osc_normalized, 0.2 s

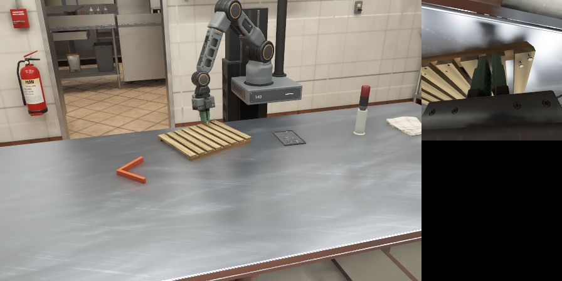R 282 -353 45, 15 5 -99, -36 93 -1, 6. Base. Camera 1879 -715 638, -89 22 -40, 25 97 -2

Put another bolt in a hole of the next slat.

[-0.011, -0.006, -0.009, 0.042, -0.110, 0.000, 1.00, 0.000, 0.000, 0.000]
